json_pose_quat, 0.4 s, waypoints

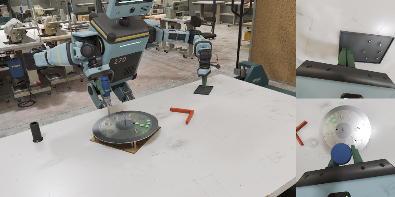R 467 -399 194, 50 0 -86, 0 -100 0, 34. L 497 340 15, 1 0 -100, 28 -96 1, 2. Base. Camera 1489 -1026 645, -69 60 -39, 67 74 -6
{"right": {"position": [0.467, -0.399, 0.194], "rotation": [0.000, 0.966, -0.001, 0.260], "gripper": 0.034}, "left": {"position": [0.497, 0.340, 0.015], "rotation": [0.002, 0.990, 0.144, 0.002], "gripper": 0.002}, "base": [0.000, 0.000, 0.000]}

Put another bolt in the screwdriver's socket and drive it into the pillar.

{"right": {"position": [0.466, -0.401, 0.194], "rotation": [0.000, 0.966, -0.002, 0.259], "gripper": 0.000}, "left": {"position": [0.496, 0.340, 0.015], "gripper": 0.000}}
